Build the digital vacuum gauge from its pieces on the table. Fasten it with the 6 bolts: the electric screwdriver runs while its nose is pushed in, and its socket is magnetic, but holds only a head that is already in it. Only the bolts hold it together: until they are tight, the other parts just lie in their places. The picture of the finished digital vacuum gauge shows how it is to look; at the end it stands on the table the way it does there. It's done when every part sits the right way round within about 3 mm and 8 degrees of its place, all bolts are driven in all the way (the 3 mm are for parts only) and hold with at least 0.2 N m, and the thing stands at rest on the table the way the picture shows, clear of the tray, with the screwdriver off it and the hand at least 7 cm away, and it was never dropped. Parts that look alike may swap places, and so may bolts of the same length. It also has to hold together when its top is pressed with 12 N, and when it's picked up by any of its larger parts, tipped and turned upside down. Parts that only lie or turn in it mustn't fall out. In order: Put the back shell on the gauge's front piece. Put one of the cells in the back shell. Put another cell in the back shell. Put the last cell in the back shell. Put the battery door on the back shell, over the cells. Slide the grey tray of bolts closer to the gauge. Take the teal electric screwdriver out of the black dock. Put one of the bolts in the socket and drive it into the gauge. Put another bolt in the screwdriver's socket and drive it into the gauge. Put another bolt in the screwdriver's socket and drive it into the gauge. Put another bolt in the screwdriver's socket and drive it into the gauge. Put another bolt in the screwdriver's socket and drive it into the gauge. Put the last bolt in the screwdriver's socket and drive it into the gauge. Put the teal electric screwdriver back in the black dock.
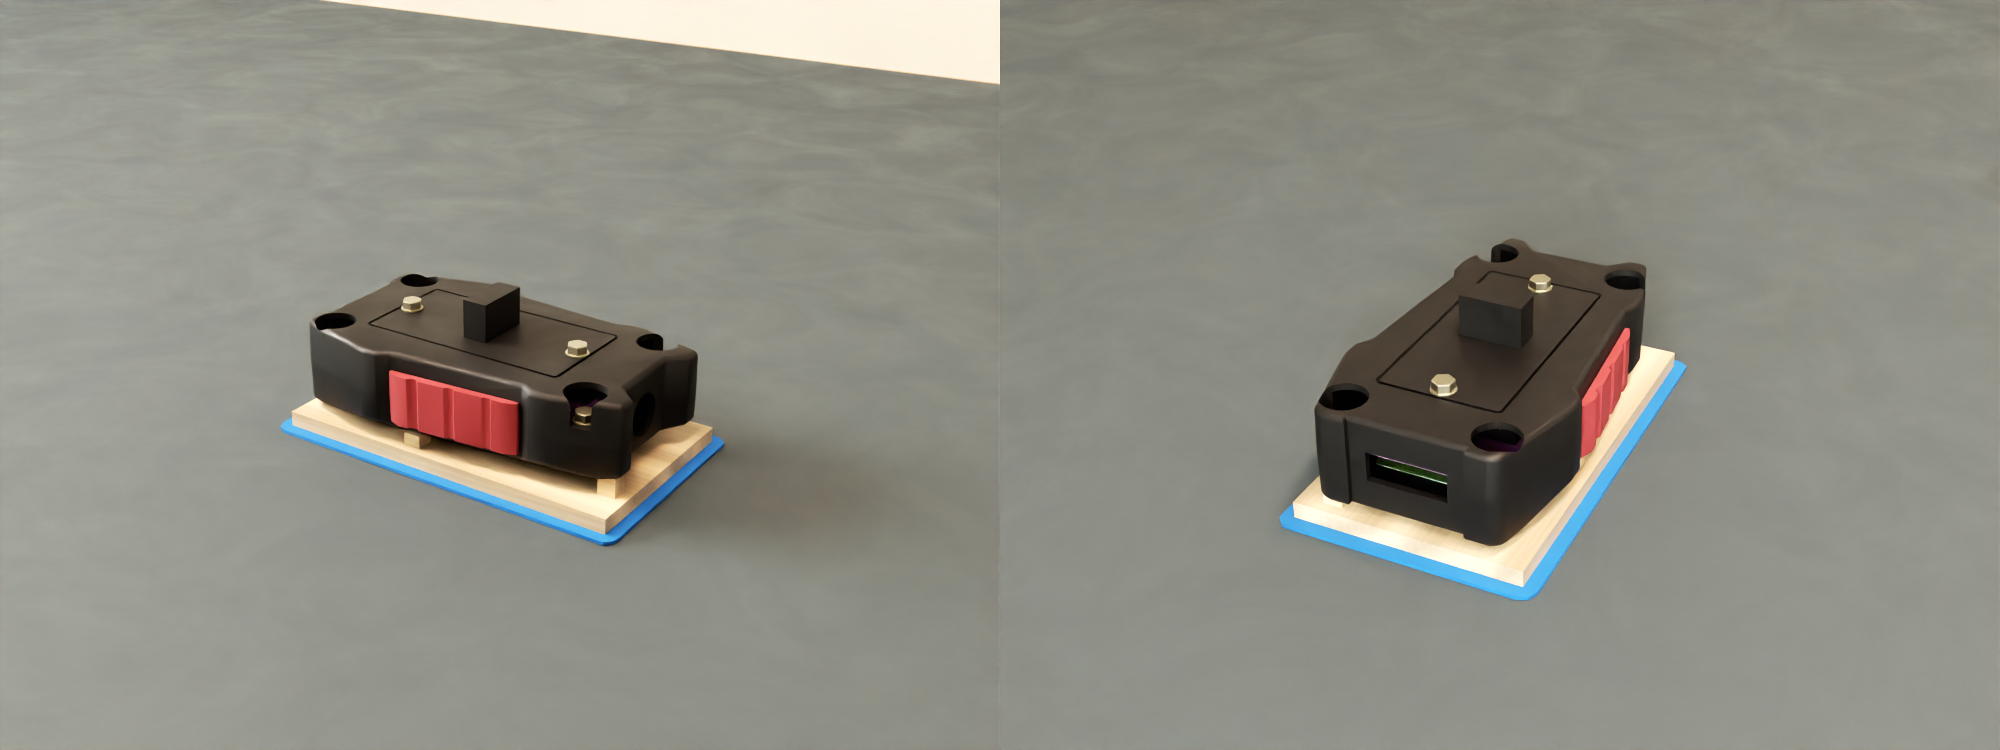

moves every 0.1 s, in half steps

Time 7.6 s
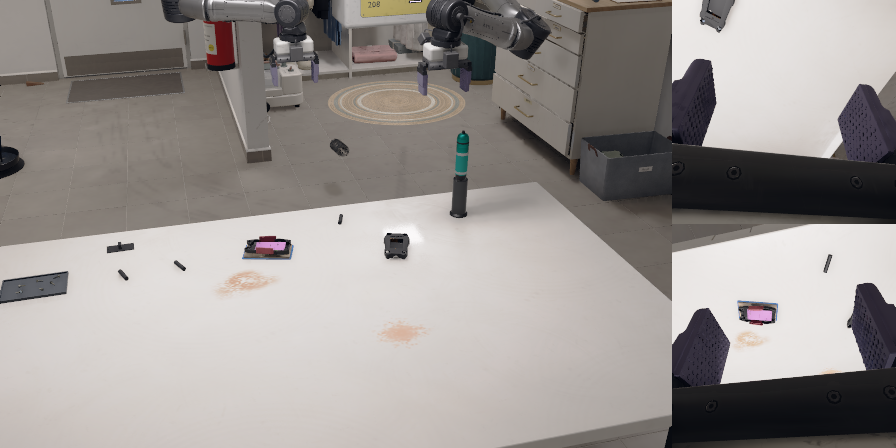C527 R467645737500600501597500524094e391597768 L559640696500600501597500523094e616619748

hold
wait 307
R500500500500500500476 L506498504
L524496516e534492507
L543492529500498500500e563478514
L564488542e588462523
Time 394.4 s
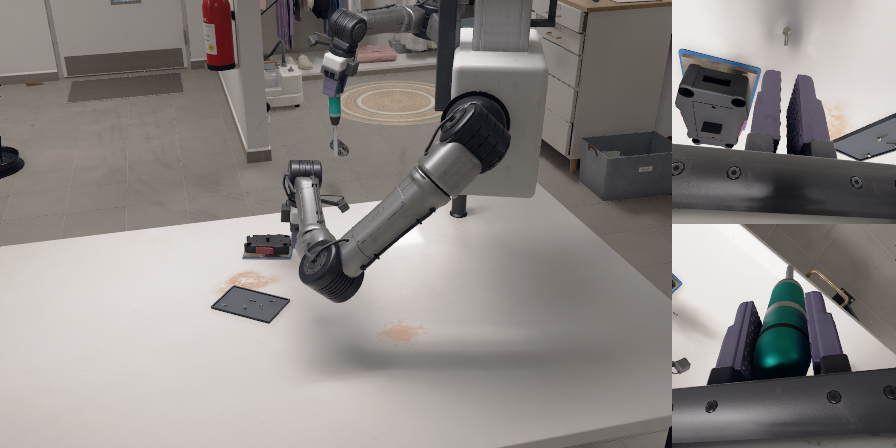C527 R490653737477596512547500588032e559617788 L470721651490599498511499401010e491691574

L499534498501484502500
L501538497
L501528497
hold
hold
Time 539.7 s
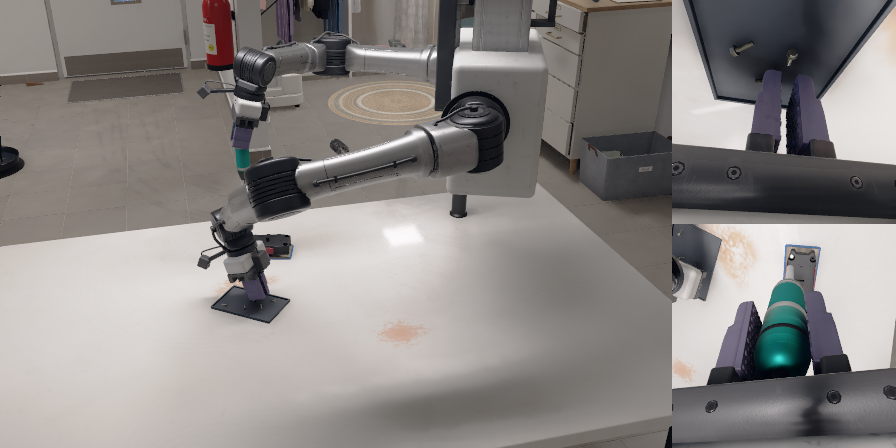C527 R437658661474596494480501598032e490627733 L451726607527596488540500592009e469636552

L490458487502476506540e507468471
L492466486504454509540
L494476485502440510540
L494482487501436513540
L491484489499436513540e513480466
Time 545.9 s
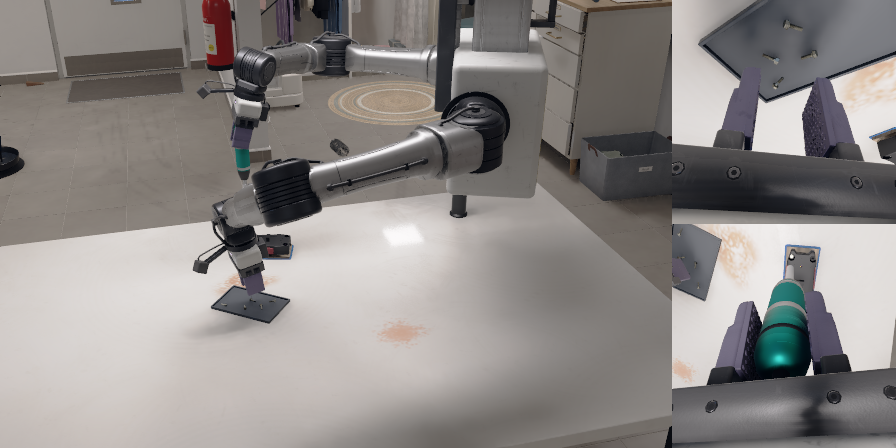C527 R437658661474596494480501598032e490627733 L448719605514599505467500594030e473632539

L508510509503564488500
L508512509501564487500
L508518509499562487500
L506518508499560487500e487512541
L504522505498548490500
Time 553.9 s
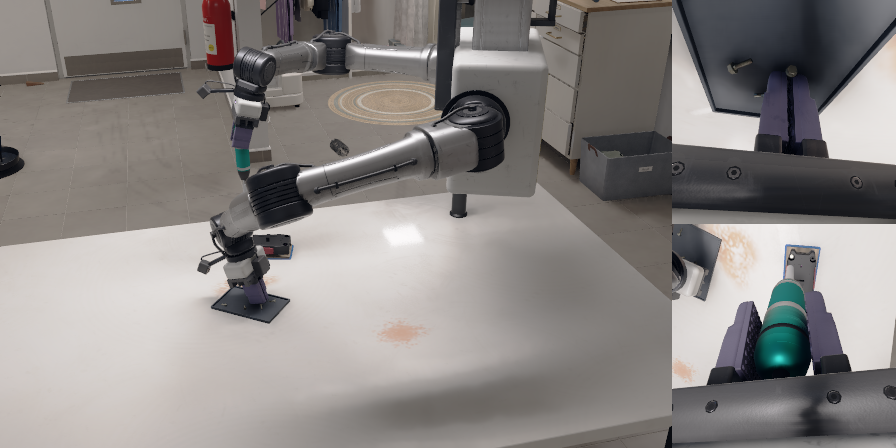C527 R437658661474596494480501598032e490626733 L450730607527596488540500591002e469640553

hold
hold
hold
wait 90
L502494499
L503478501501502502500
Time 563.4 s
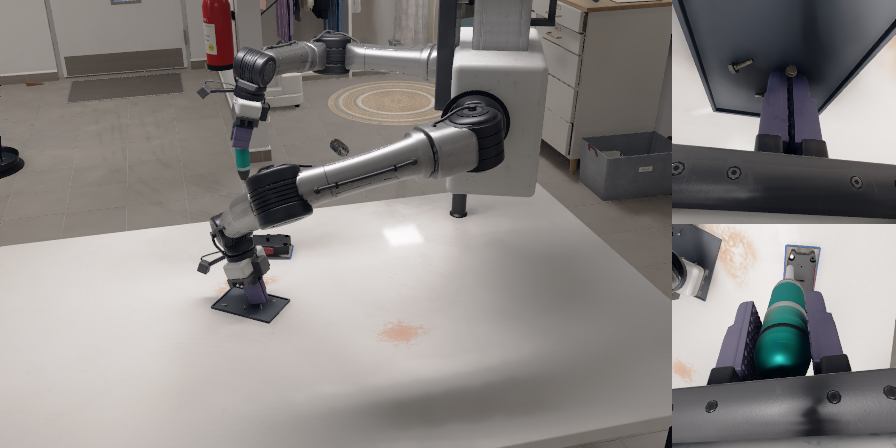C527 R437658661474596494480501598032e490626733 L451729607527596488540500591002e469640553

L508464518506504513500
L517462545513508529500e498462490
R508498503500506500500 L524472564520514541500
R521498508500516500500 L525484572526516545500
R533498512500526500500 L522492571528514544500
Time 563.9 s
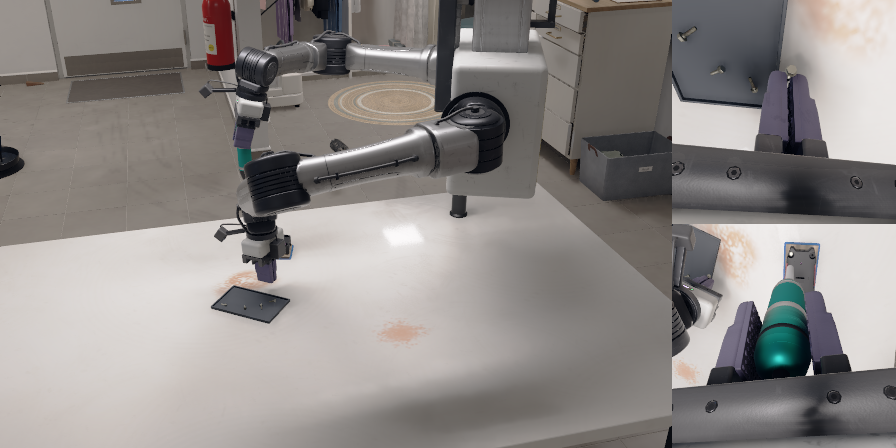C527 R439658661474596495485501599032e491626734 L455722619499600500549501587002e469633551

R542498510500536500500 L521494567529514546500
R543498509500542500500 L522492565531516546500
R543496509500544500500 L521492563531516546500
R541494508500544500500 L521494563533516545500
R539494509500544500500 L522494567534516544500
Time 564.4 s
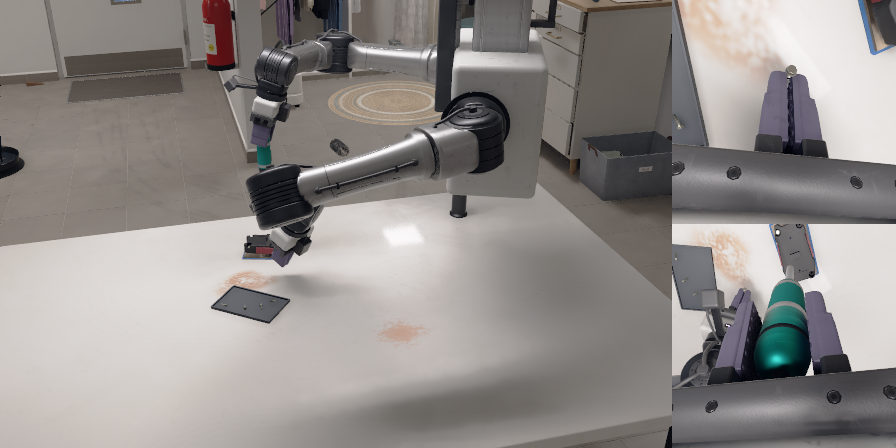C527 R451657664474596505522501598032e492626737 L460720636461587529560500580002e470641551

R537496510500544500500e502484504 L524490570536516543500
R539498509502544499500e504462505 L526488574536514543500
R541496508502544499500e504446505 L529486577537514540500
R543496509500544500500e504460505 L532488578536514539500
R543496509500544500500e504464505 L529490572531512532500
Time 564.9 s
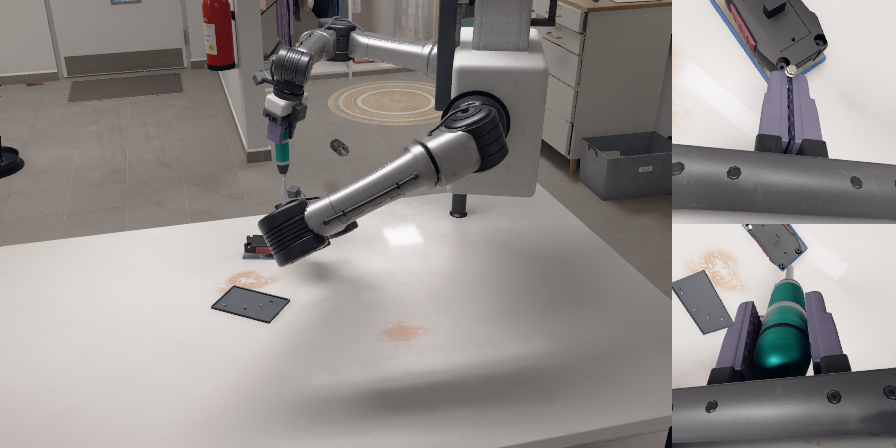C527 R462656667477596515559501581032e493617738 L468716656440553560571500571002e475661556

R545506509499542498500e506468504 L526500561520508520500
R539506505500536500500 L520498541509504511500
R528516499500528500500 L508498518
R515520494500518500500
R506510493500508500500
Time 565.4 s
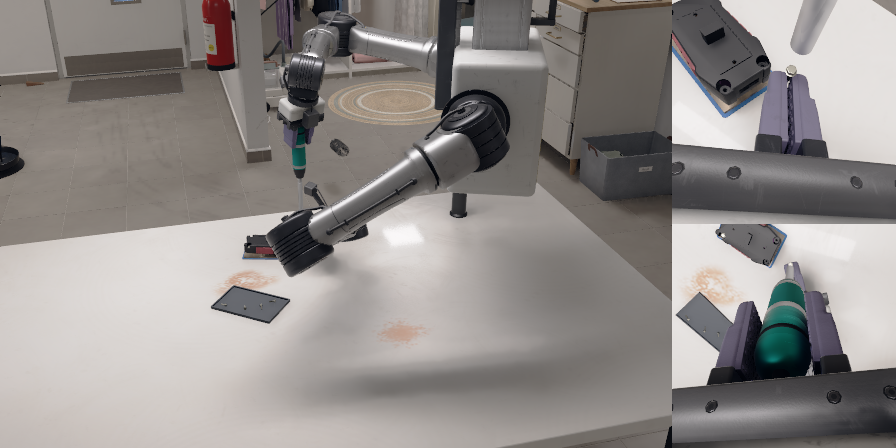C527 R471660668483596521580501560032e493615738 L472716666438541567573501568002e477668562

hold
hold
R499498503
hold
hold
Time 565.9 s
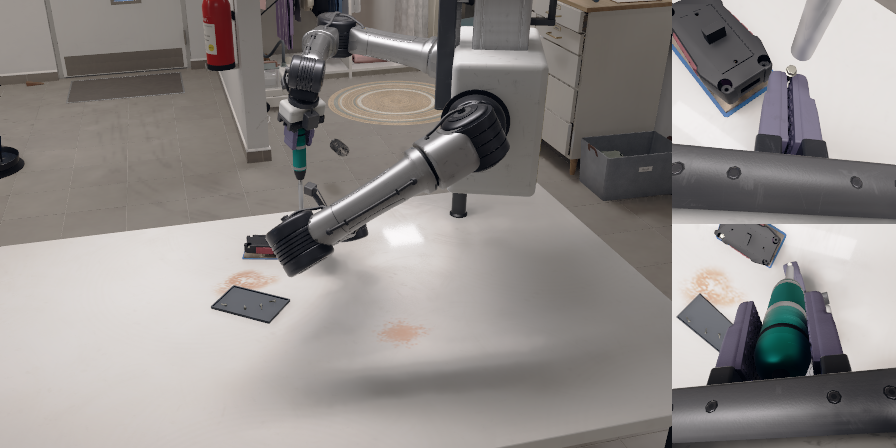C527 R471661668484596521581501559032e493615738 L472716665438541567573501568002e477668562

hold
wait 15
R498504501
R496514502
R494518502
R496516502
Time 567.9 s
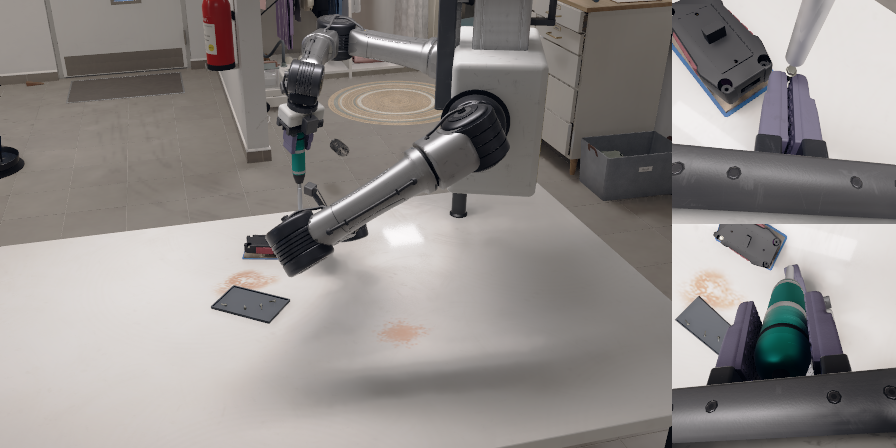C527 R470664668484596521581501559032e493617738 L472716665438541566573501568002e477668562

R500510500
R501506497
R499504498
R498504501
R500502500
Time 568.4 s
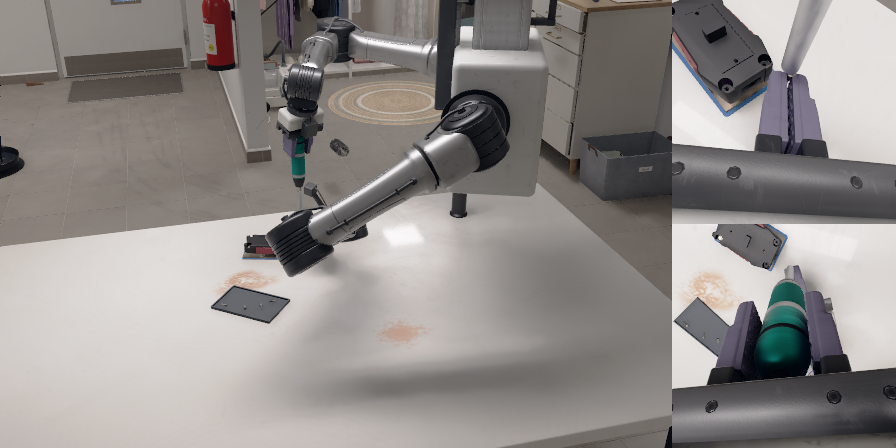C527 R470665668484596521581501559032e493618738 L472716665438541566573501568002e477668562

hold
R500500500
hold
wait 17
R502500499
R504500498
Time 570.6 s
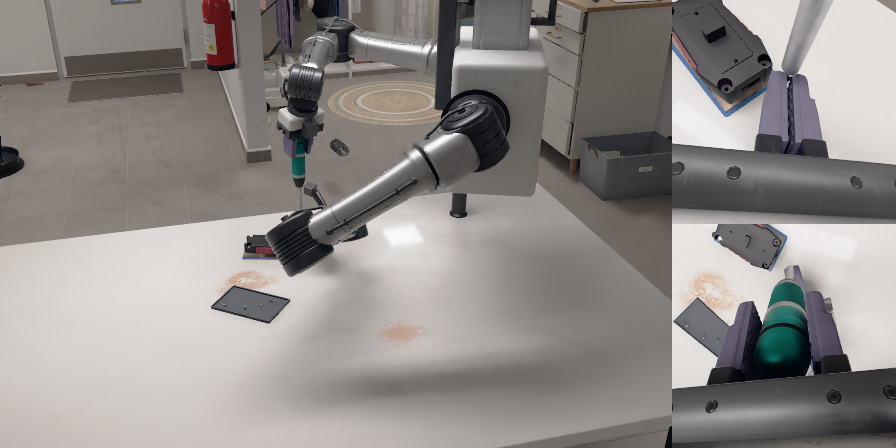C527 R470665668483596521581501559032e493618738 L472716665438541566573501568002e477668562

hold
R502500499
L500498500
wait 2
R498500501
R498500501499498498500
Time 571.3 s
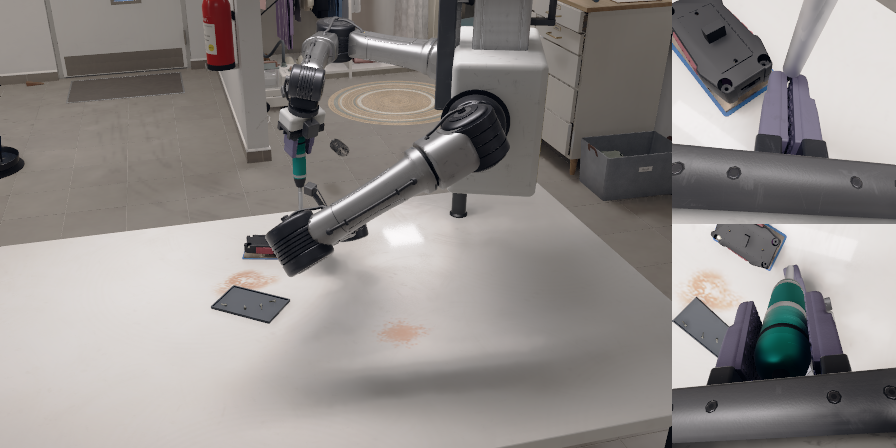C527 R471666668484596521581501559032e493618738 L472716665438541566573501568002e477668562

R500500500500490500500
R500500500500482500500
R500500500500476500500
R500500500499476498500
R499500498500476500500
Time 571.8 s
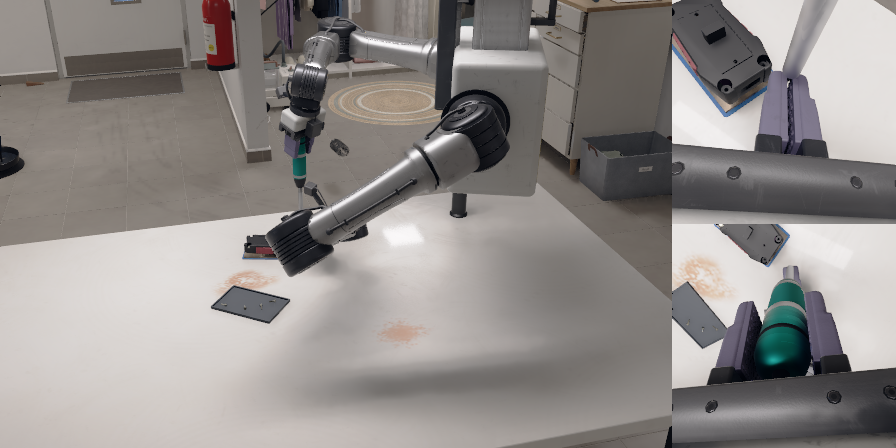C527 R470666668480596518569501573032e494618739 L472716665438541567573501568002e477668562

R497498499500476500500
R497498499500476500500
R500498500500476500500e505494507
R500498500500476500500
R500498500500476500500
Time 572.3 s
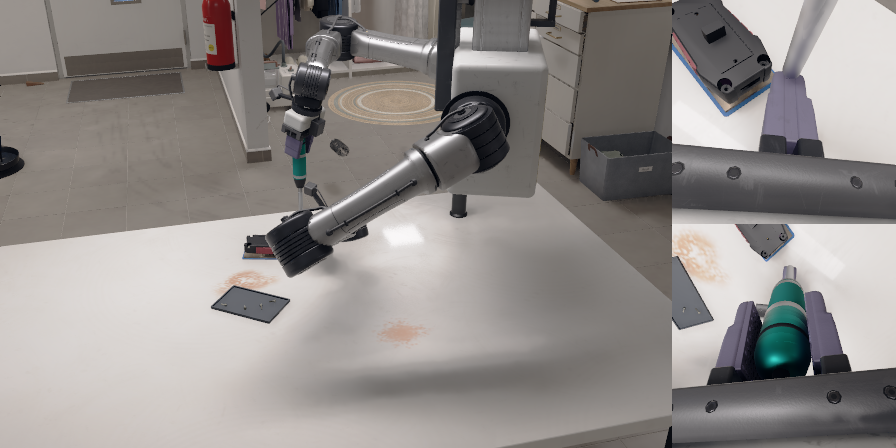C527 R470666667476596513550501586031e495618741 L472716665438541566573501568000e477669562

R499496498500478500500
R498498496500478500500
R499498498500476500500
R500500500500476500500
R500500500499476498500
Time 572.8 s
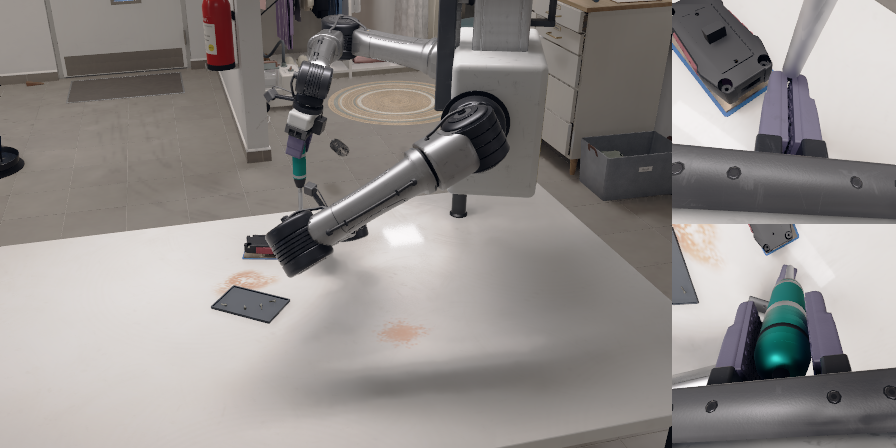C527 R470666667474596508531501595032e496618743 L472716665438541566573501568002e477668562

R500500500499476498500
R500500500500476500500
R499500498500478500500
R499498498500478500500
R501498497499476498500
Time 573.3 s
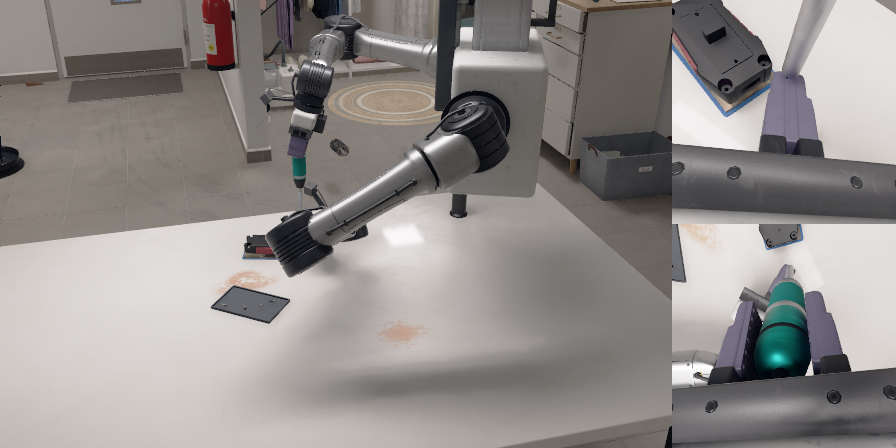C527 R470666667473596502509500600031e497618745 L472716665438541566573501568000e477668562

R500498500499476498500
R500498500499476498500
R500500500500476500500
R501500497500476500500
R499500498500478500500
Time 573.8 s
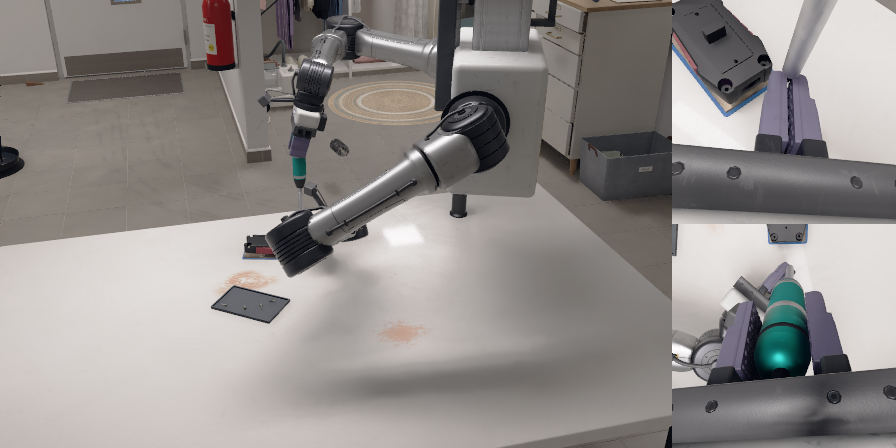C527 R470666666473596496487500599032e499619748 L472716665438541566573501568002e477668562

R499500498499480498500
R500500500499494498500
R500498500500508500500
R500498500500516500500
R500498500500518500500e498490494
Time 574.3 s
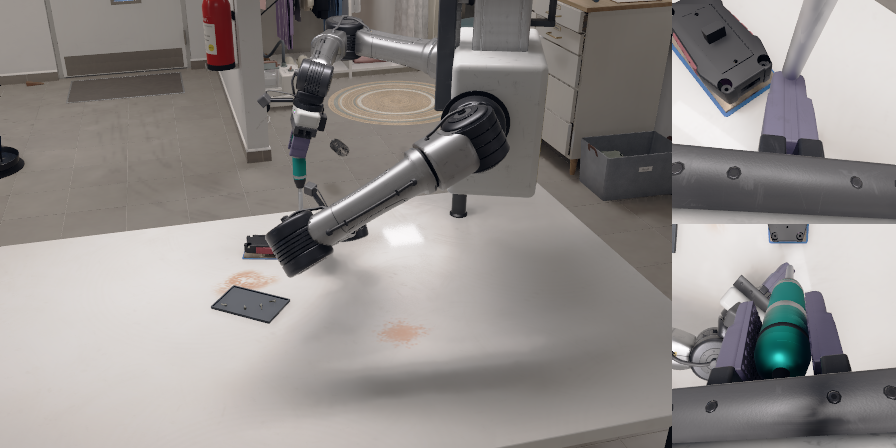C527 R470666666473596496488501599031e499619748 L472716665438541566573501568000e477668562

R499498503500518500500
R499498503500514500500
R500498500500502500500
R499500498500490500500
hold
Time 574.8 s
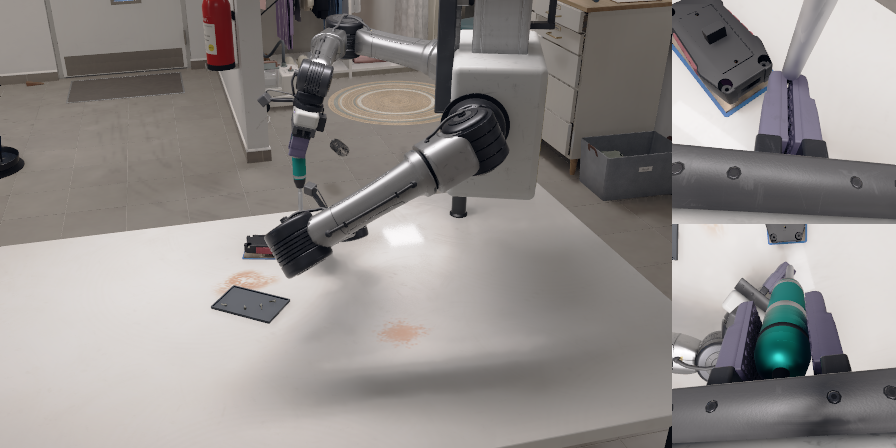C527 R470666666473596497491501600032e498618747 L472716665438541566573501568002e476669561

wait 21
R500498500
hold
R502496499
hold
R500496500
hold
hold
hold
hold
hold
hold
hold
hold
hold
hold
hold
hold
hold
hold
hold
hold
hold
hold
hold
hold
L498502501500500500514
L498502501500500500509
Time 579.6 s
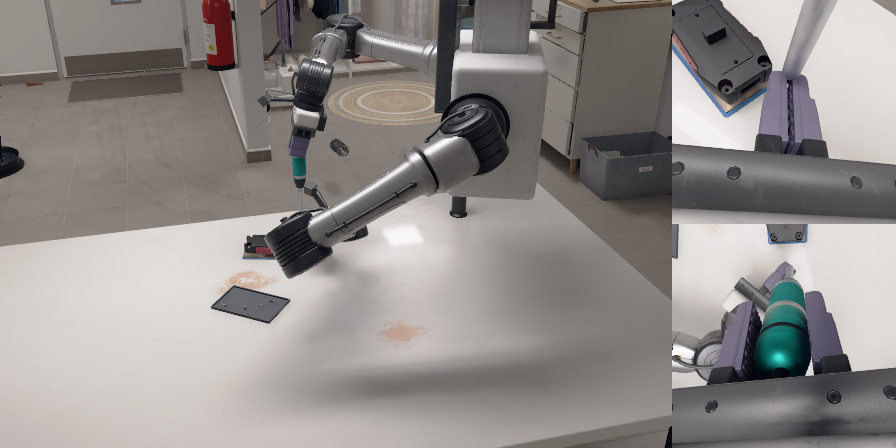C527 R470666666473596497491501600032e499618747 L472716665438541567573501568002e476669561

hold
hold
hold
hold
hold
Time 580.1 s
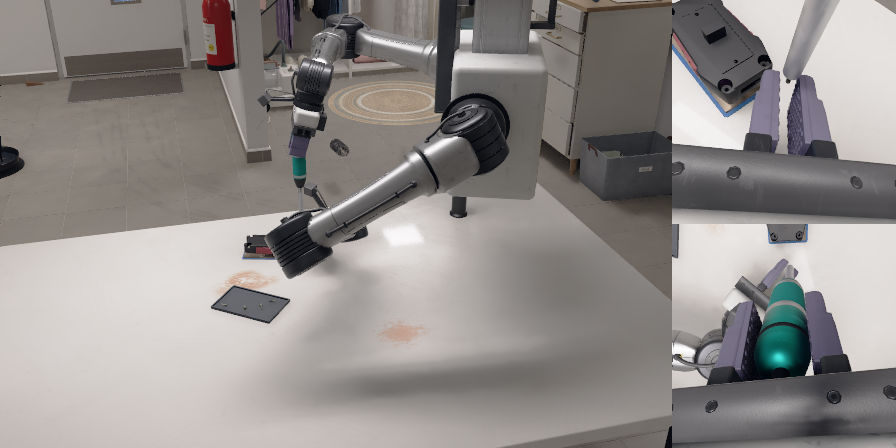C527 R470665666473596497491501600032e499618747 L472716665438541567573501568011e476669561

hold
hold
hold
hold
hold
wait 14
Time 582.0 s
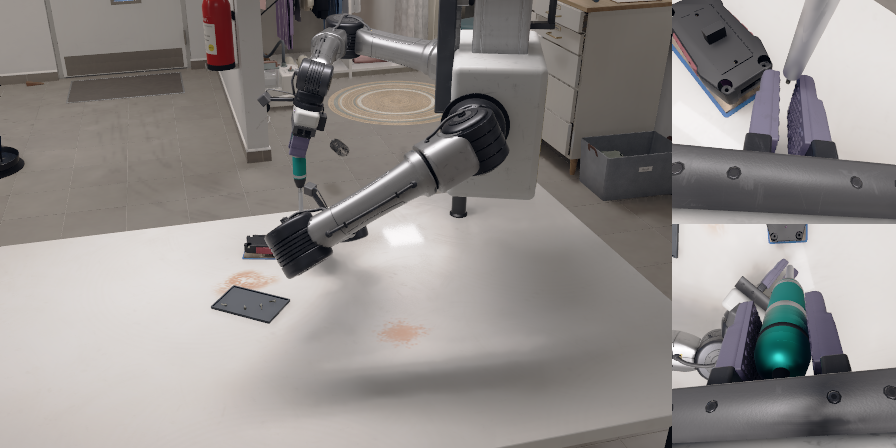C527 R470665666473596497491501600032e499618747 L472716666438541567573501568011e476669561

hold
hold
hold
hold
hold
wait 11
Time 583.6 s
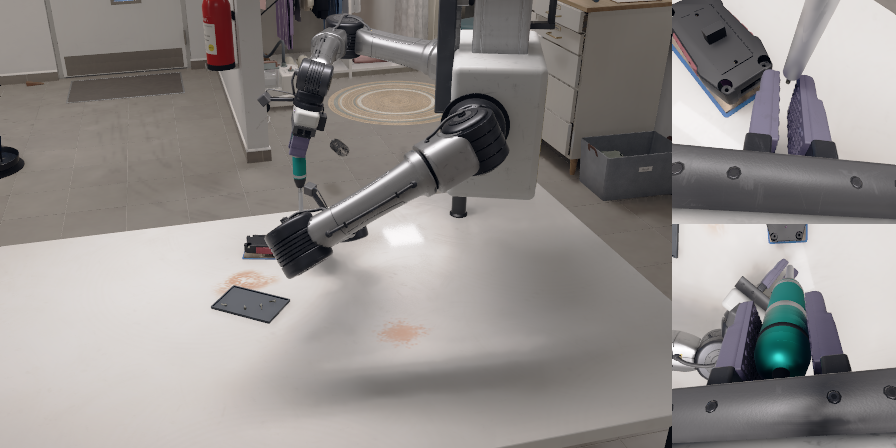C527 R470665666473596497491501600032e499618747 L472716666438541567573501568011e476669561

hold
hold
hold
hold
hold
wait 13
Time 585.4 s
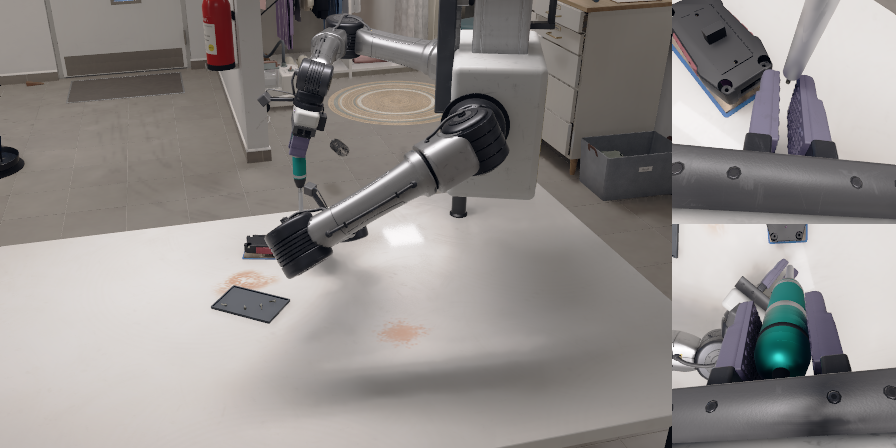C527 R470665666473596497491501600032e499618747 L472716666438541567573501568011e476669561

hold
hold
R500492500
R498482501500498500500
R482484510500494500500
R462494519500492500500
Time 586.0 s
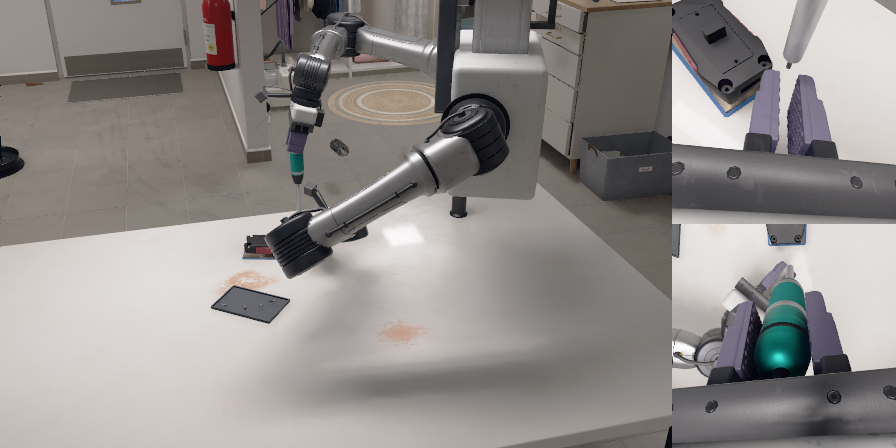C527 R467663668474596496488501599032e499617748 L472716665438541567573501568011e476669561

R456514519500490500500
R459536516501488502500 L498500501500500500495
R475548509501488502500 L481494497503500501500
R491548504500490500500 L461486495503500503500
R498530501 L440488493506500504500
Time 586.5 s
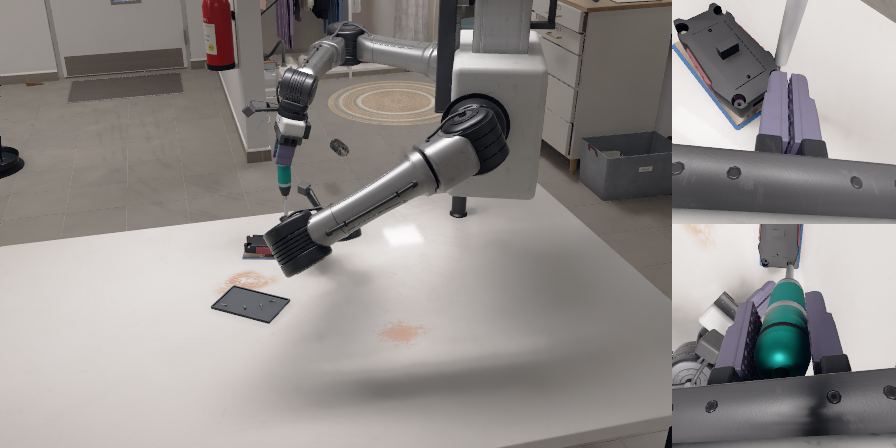C527 R460674670474596494479501598032e500624750 L467714665437539567573501568002e476668560

L430496494507502506500
L439510494507502506500
R502498499 L456520495504500505500
L479522496
L493516499503500501500
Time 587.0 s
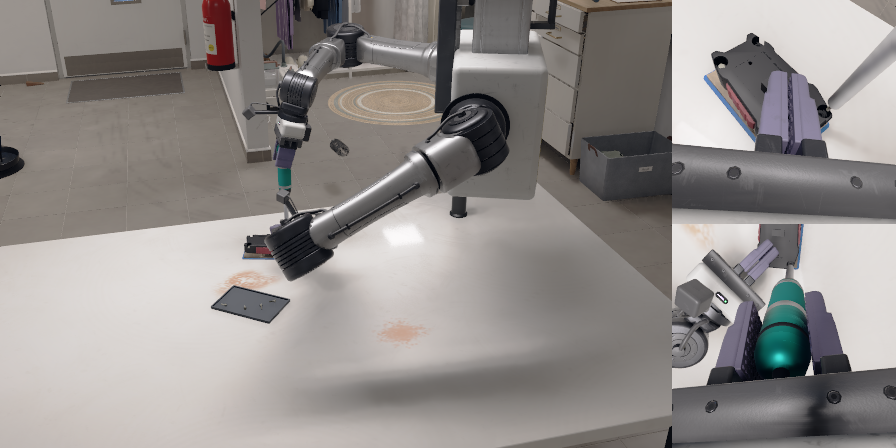C527 R460674670474596494479501598032e500624750 L455718664436534569574500568002e477668557

L498512501
L500510500
L500508500
L500510500
L502512499
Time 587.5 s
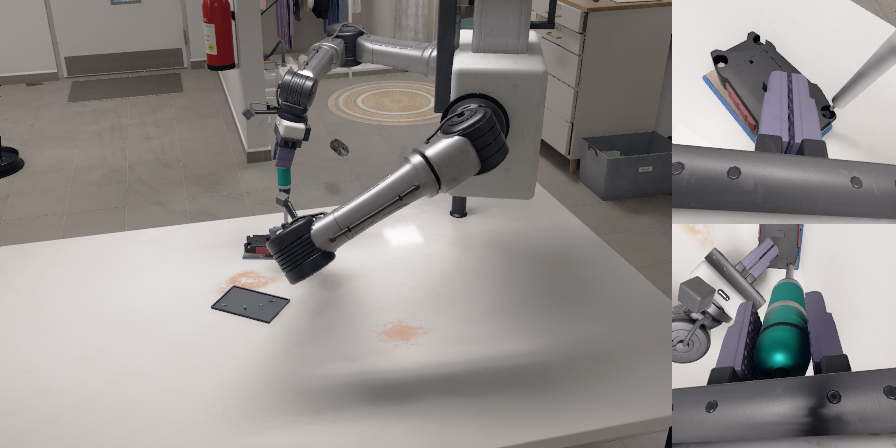C527 R460674670474596494479501598032e500624750 L454719664436532570574500568002e478670557

hold
hold
hold
hold
hold
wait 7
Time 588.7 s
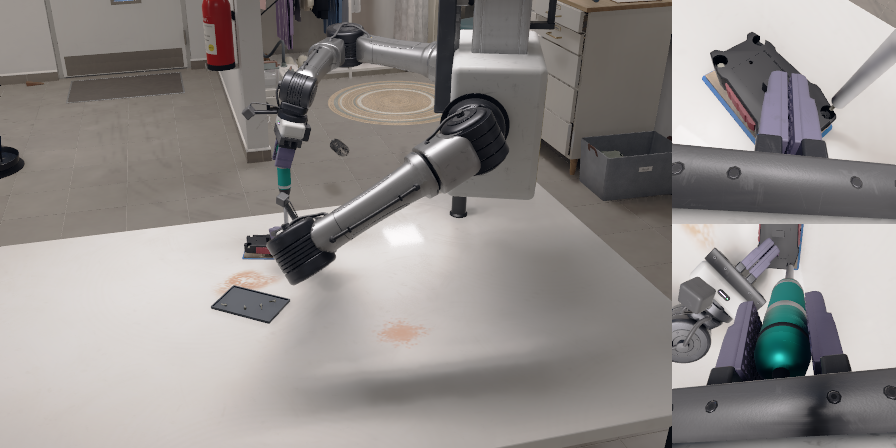C527 R460674670474596494479501598032e500624750 L454719664436532570574500568002e478670557

hold
hold
hold
hold
hold
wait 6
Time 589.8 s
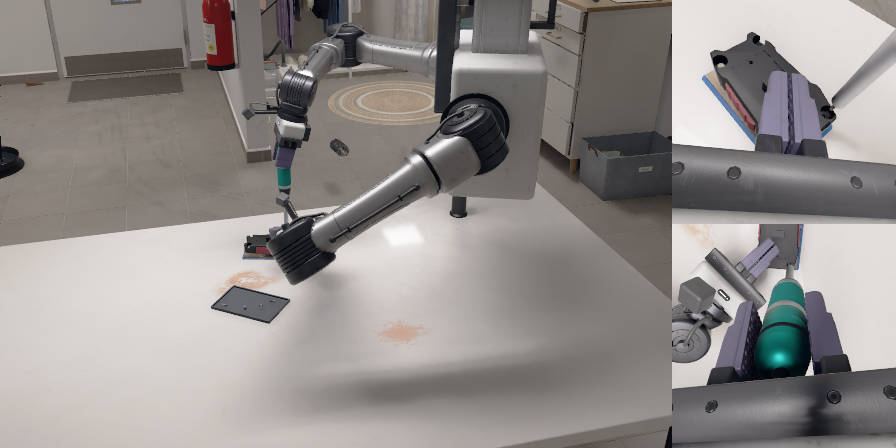C527 R460674670474596494479501598032e500624750 L454719664436532570574500568002e478670557

hold
hold
hold
hold
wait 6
R500500500
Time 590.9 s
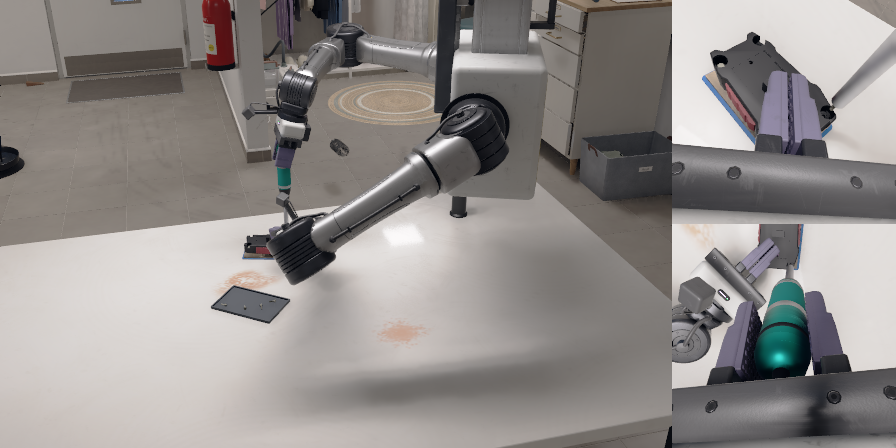C527 R460674670474596494479501598032e500624750 L454719664436532570574500568002e478670557

R501510502
R503520501
R503518501
R502508499
R500504500
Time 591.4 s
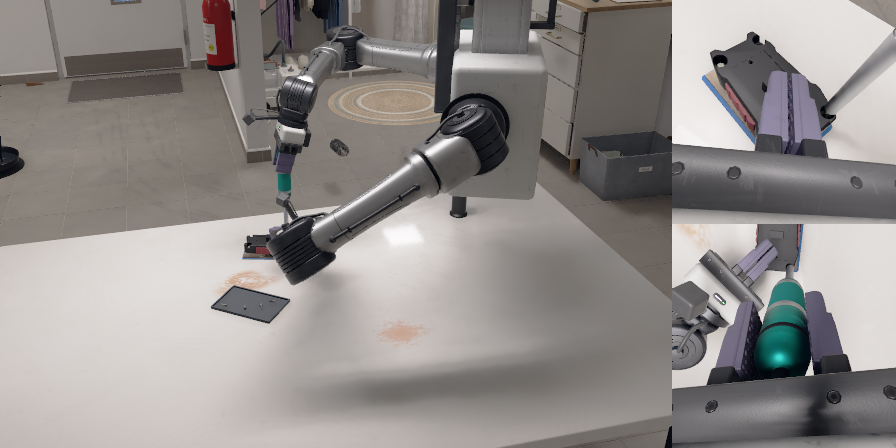C527 R460678670474596494479501598032e500626750 L454719664436532570574500568002e478670557

R500504500
hold
R502502499
hold
hold
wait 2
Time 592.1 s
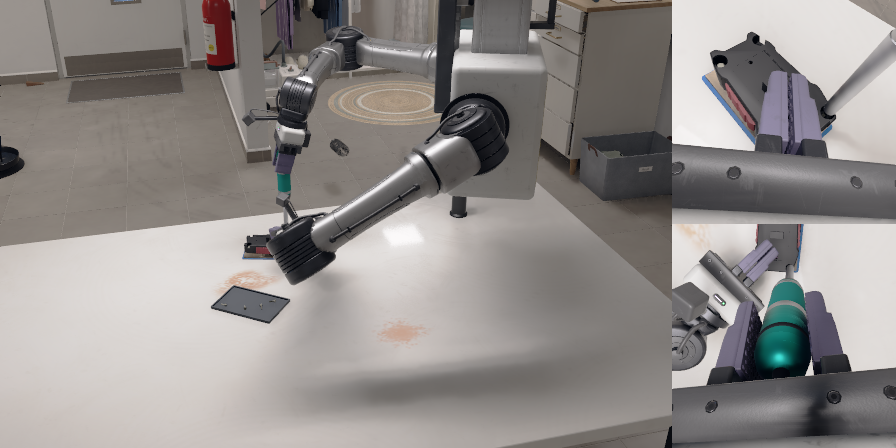C527 R460678670474596494479501598032e500627750 L454719664436532570574500568002e478670557

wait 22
R502500499
R502498499
hold
R503498497
hold
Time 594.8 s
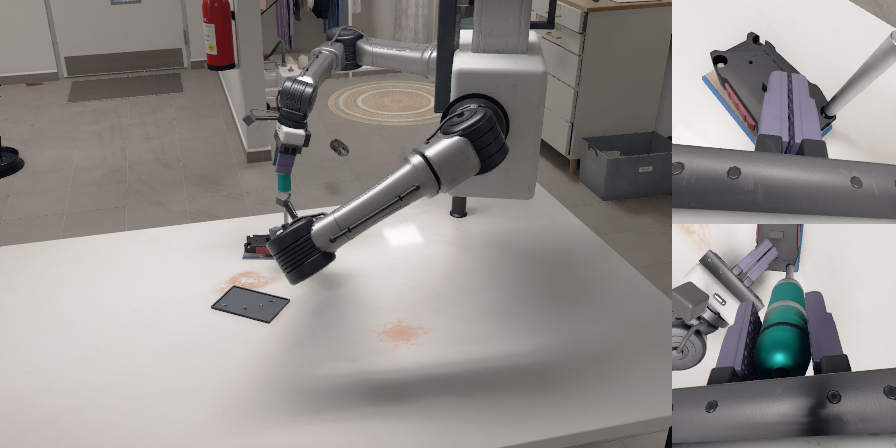C527 R460678670474596494479501598032e500627749 L454719664436532570574500568002e478670557

hold
R502500499
R504500498
R504500498
hold
R502502499
hold
R501500502
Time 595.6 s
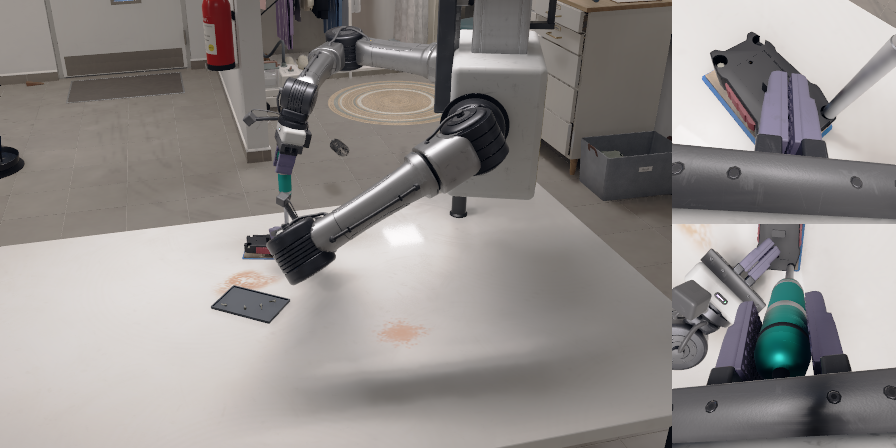C527 R460678670474596494479500598032e499627749 L454719664436532570574500568002e478670557

R499500503
R499500503
hold
hold
hold
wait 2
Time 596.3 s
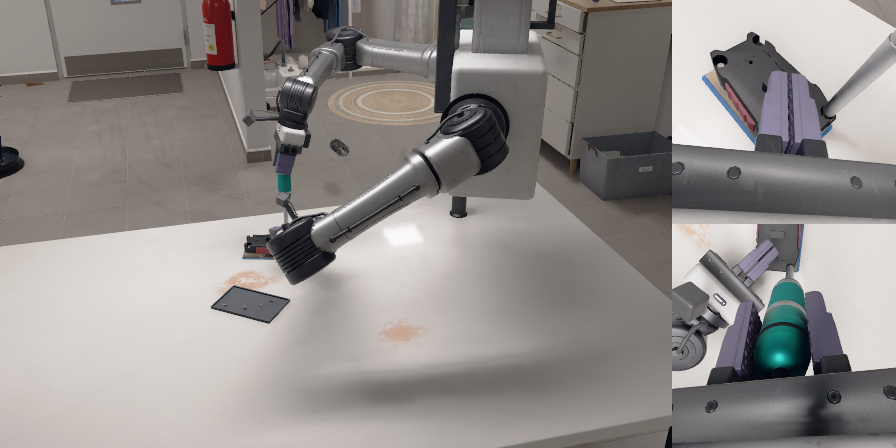C527 R460678670474596494479501598032e500627750 L454719664436532570574500568002e478670557

Re503542501
hold
hold
hold
hold
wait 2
